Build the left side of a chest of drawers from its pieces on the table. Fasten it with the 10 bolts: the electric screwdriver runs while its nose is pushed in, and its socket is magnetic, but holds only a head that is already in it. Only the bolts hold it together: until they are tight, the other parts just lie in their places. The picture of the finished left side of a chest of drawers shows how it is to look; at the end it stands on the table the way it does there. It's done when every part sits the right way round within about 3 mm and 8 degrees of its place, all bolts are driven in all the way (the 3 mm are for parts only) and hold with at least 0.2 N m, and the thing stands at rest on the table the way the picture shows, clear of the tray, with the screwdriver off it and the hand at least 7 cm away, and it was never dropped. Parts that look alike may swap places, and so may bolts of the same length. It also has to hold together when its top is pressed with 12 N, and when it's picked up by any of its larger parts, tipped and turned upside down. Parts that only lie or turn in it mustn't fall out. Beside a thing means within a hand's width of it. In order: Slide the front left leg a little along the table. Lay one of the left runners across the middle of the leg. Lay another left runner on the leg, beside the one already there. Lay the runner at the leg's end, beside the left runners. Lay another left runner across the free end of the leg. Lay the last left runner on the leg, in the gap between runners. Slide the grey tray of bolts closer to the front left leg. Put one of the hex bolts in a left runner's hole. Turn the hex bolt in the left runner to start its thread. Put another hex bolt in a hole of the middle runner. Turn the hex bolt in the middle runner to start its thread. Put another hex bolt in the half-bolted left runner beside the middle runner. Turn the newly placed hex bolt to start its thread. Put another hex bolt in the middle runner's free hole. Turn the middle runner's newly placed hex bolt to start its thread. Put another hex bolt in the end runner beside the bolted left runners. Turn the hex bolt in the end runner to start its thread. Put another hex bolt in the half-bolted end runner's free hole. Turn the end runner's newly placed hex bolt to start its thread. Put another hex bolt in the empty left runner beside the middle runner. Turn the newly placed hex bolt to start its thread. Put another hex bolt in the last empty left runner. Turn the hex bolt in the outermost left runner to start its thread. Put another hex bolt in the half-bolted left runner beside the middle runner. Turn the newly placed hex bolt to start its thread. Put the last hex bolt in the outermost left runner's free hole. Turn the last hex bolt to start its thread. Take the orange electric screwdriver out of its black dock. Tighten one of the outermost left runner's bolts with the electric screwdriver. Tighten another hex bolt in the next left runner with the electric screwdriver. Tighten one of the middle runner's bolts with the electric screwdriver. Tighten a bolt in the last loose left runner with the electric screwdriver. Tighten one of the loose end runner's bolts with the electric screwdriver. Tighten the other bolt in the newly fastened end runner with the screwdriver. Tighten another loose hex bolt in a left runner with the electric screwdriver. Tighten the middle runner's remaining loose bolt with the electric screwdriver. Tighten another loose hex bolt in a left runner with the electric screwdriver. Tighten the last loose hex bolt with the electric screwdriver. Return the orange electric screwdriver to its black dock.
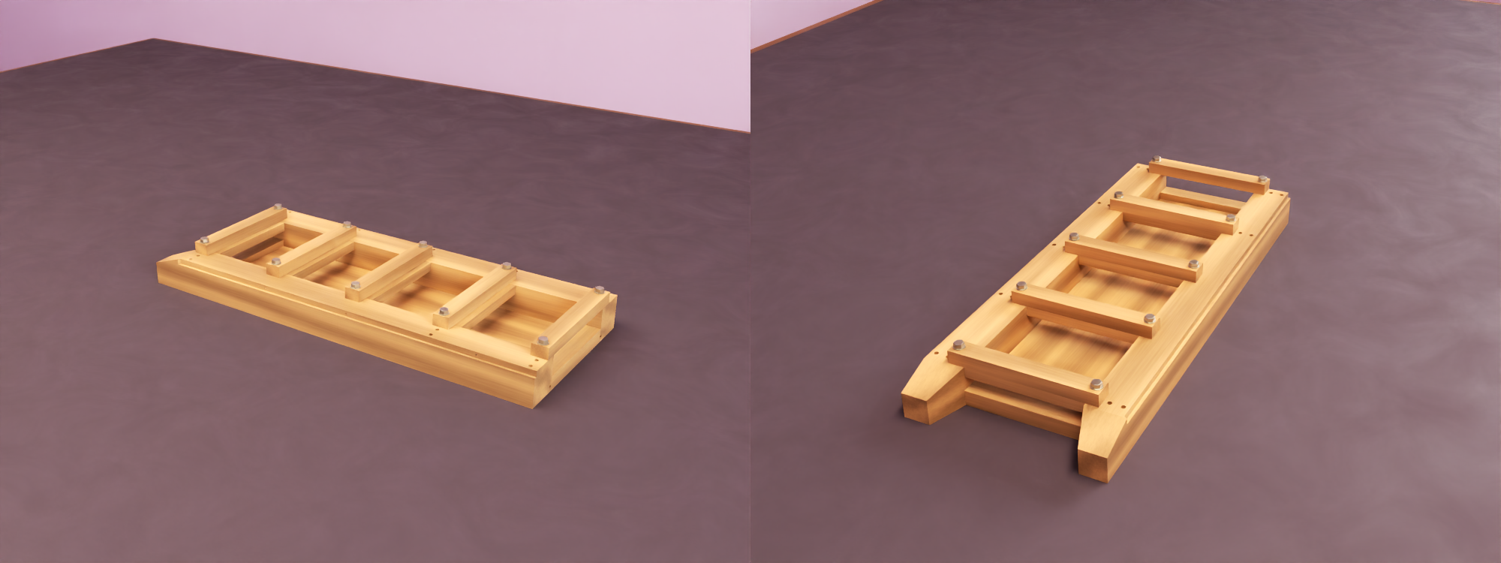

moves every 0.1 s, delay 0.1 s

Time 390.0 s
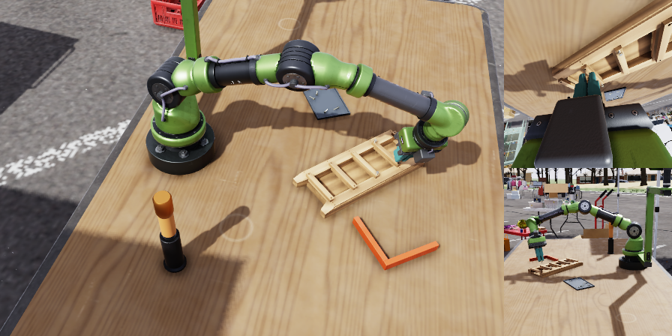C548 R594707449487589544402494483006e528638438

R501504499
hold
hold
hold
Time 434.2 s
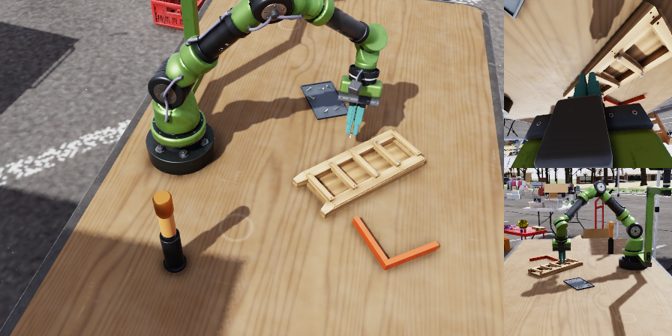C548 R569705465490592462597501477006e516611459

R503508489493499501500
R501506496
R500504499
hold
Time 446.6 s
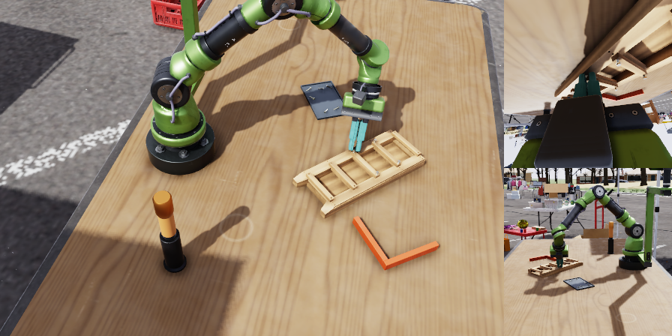C548 R569712461489588453597500477006e518613468

Re499499507
hold
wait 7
R500501500501500500516
hold
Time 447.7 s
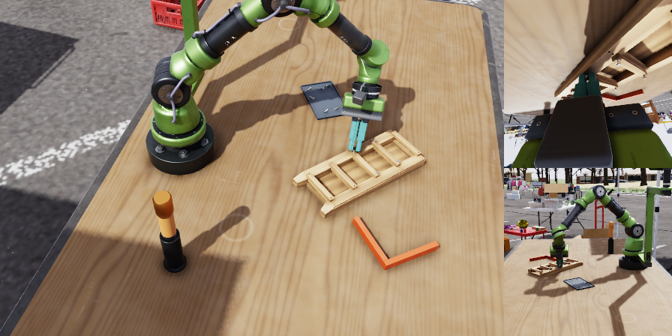C548 R569712461489588453597500477006e518612469

hold
R500501500500500500500
R500501500
hold
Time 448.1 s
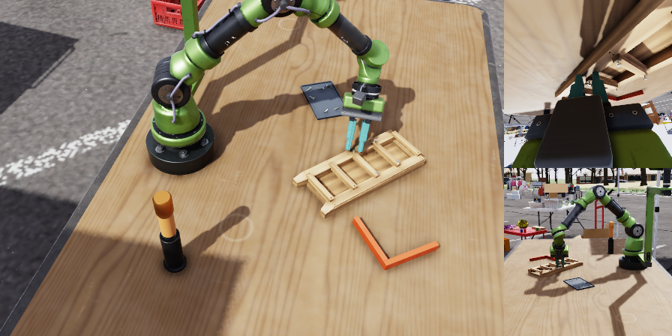C548 R569712461489588454597500477022e518612469

hold
R500497500
R500495500
R500492500500499500500
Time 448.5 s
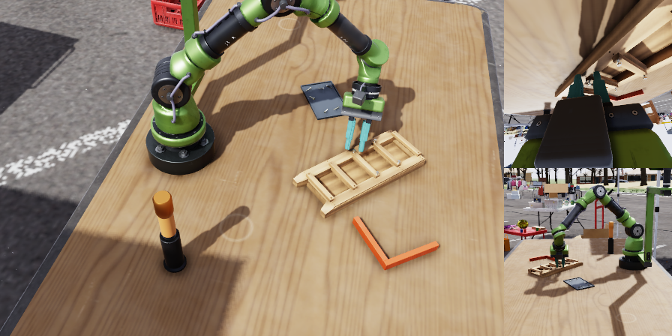C548 R569711462489588454597500477022e517612469

R500489499501497501500
R500489499504490504500
R500492498509481507500
R500496498513470511500
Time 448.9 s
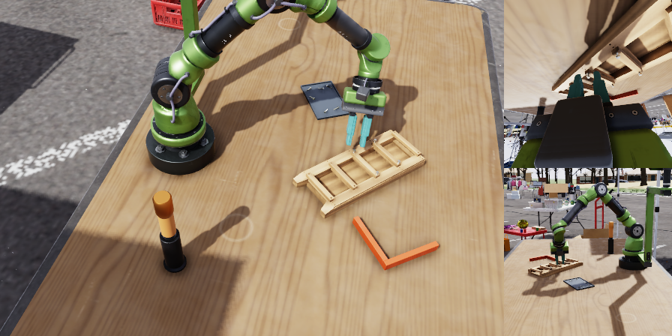C548 R569707461491590458600507493022e514609466

R500498498516460512500
R499499498518454511500
R499499498518452510500
R499500498517452507500
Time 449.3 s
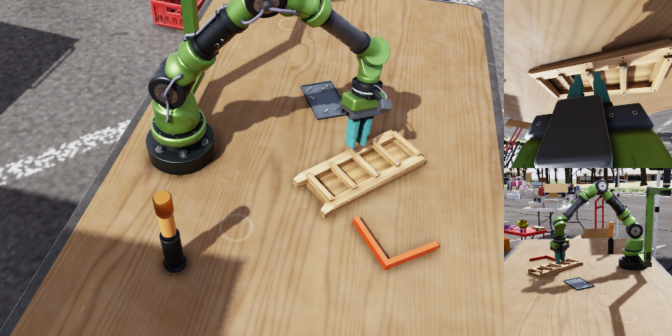C548 R569706460496598479580516558022e509606455

R499501498516453504500
R500501498513460501500
R500502498509470500500
R501502499505482500500
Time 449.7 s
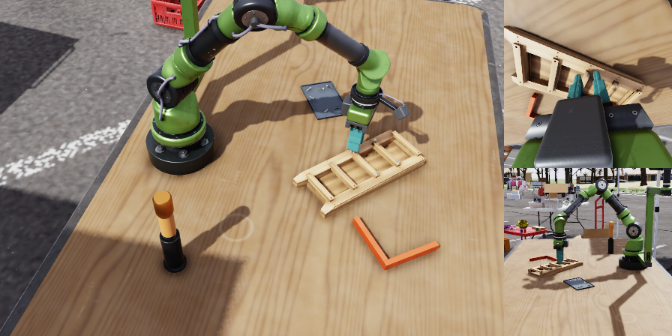C548 R568707459500600497533502594022e506606444

R501501500503493500500
R500501500501498500500
hold
hold
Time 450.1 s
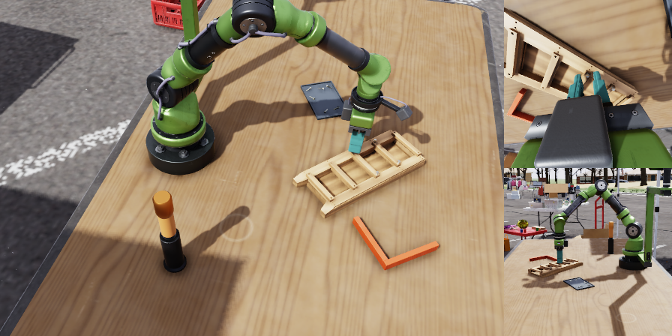C548 R569707459500600500527500596022e506607443

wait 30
R500502499
R500504499
R500506499
R501506500
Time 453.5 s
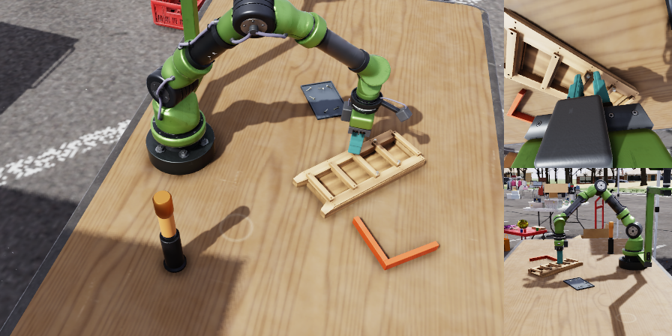C548 R569708459500600500527500596022e506608443

R500505500
R500503500
hold
hold
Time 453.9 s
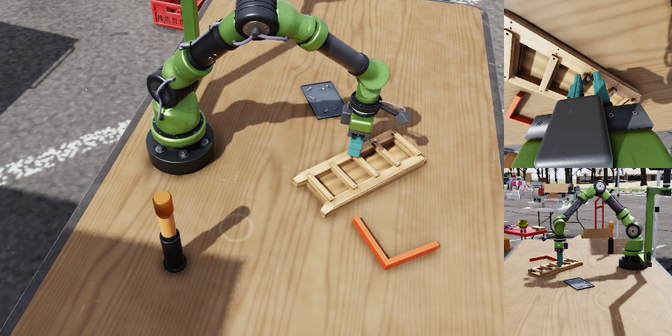C548 R569710459500600500527500596022e507608442

R500500500500500500494
hold
hold
R500500500500500500494
hold
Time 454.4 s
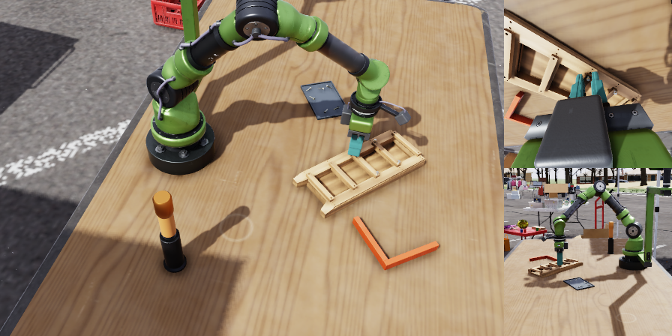C548 R569710459500600500527500596010e507608442

R500500500500500500497
hold
R500500500500500500497
hold
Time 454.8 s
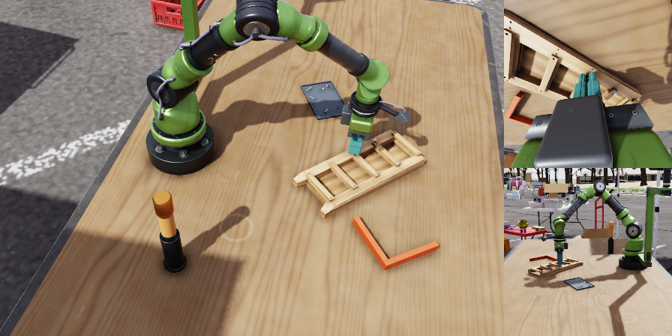C548 R569710459500600500527500596005e507608442

hold
hold
R500501500
R500502500500500500504
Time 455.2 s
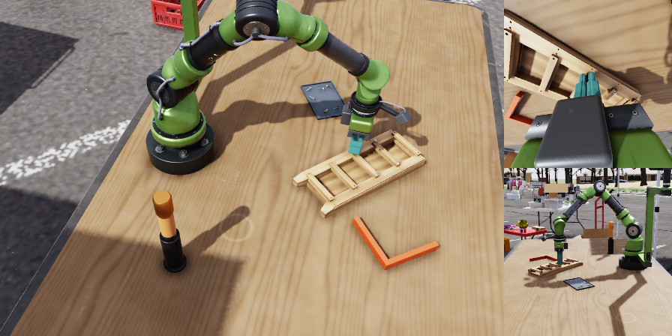C548 R569710459500600500527500596005e507608442

hold
R500503500500505500500
R500503500500525500500
R500503500500544500500
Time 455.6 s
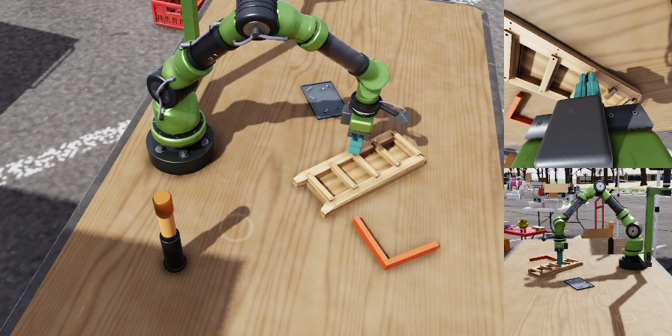C548 R569710459500600500534500594005e507608443

R500503500500552500500
R500503500500553500500
R500503500500554500500
R500503500500554500500
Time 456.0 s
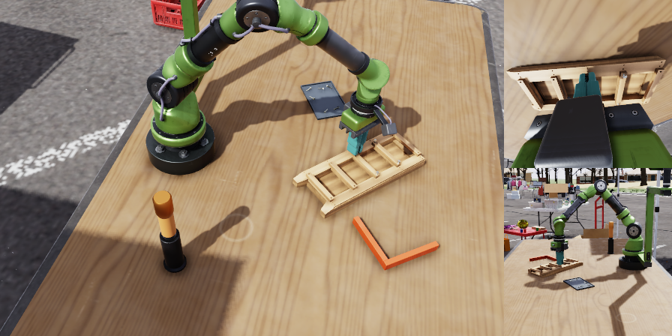C548 R569710459500600500590500544005e507606449

R500503500500554500500
R500503500500554500500
R500502500500554500500
R500502500501553500500
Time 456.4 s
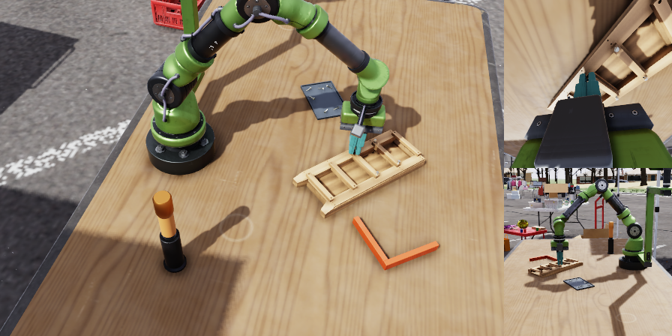C548 R569710459500600500594500466005e508605454

R500502500501553500500
R500502500500554500500
R500502500500554500500
R500502500500554500500
